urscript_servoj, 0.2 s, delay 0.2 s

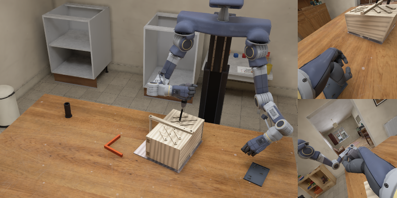R joints 53 27 -51 92 113 -97 1, 347 -76 352, -70 68 -20, 64 73 23, 0, tips 35 64 103, 20 38 67, 5 37 67, -9 33 63, -22 31 61. L joints 46 28 -30 68 58 -93 -52, 459 242 87, -30 -30 -91, -71 70 0, 4, tips 18 -33 106, 18 -60 108, 7 -44 74, -10 -40 66, -21 -39 59. Torso joints 652. Base. Camera 1864 79 1230, -81 -23 -53, -28 96 2
servoj([0.9180, 0.4764, -0.8939, 1.6124, 1.9727, -1.6998, 0.0172]) # right
rq_move(255) # right
set_thumb([0.035, 0.064, 0.103]) # right
set_index([0.020, 0.038, 0.067]) # right
set_middle([0.005, 0.037, 0.067]) # right
set_ring([-0.009, 0.033, 0.063]) # right
set_little([-0.022, 0.031, 0.061]) # right
servoj([0.7987, 0.4875, -0.5310, 1.1789, 1.0038, -1.6177, -0.9119]) # left
rq_move(244) # left
set_thumb([0.018, -0.033, 0.106]) # left
set_index([0.018, -0.060, 0.108]) # left
set_middle([0.007, -0.044, 0.074]) # left
set_ring([-0.010, -0.040, 0.066]) # left
set_little([-0.021, -0.039, 0.059]) # left
set_torso([0.652])
set_base([0.000, 0.000, 0.0000])

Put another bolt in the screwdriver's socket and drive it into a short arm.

servoj([0.9189, 0.4807, -0.8941, 1.6157, 1.9626, -1.7033, 0.0095]) # right
set_thumb([0.034, 0.064, 0.102]) # right
set_index([0.021, 0.045, 0.059]) # right
set_middle([0.005, 0.045, 0.060]) # right
set_ring([-0.011, 0.043, 0.054]) # right
set_little([-0.023, 0.041, 0.046]) # right
rq_move(245) # left
set_thumb([0.018, -0.033, 0.107]) # left
set_ring([-0.010, -0.040, 0.065]) # left
set_little([-0.021, -0.039, 0.060]) # left
set_base([0.000, 0.000, 0.0001])
